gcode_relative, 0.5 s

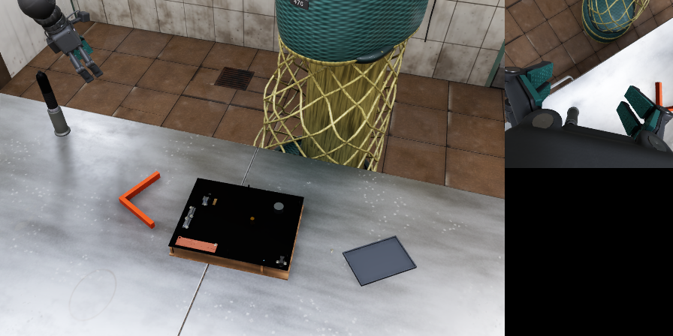R 645 -397 962, -31 15 -94, 41 91 0, 112. Base. Camera 1224 704 1762, -52 -45 -73, -65 76 0

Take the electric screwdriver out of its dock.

G91 G1 X3.6 Y7.0 Z0.1 A-0.1 B0.2 C0.8 S112.0
M100 (base) 0.0 0.0 0.1
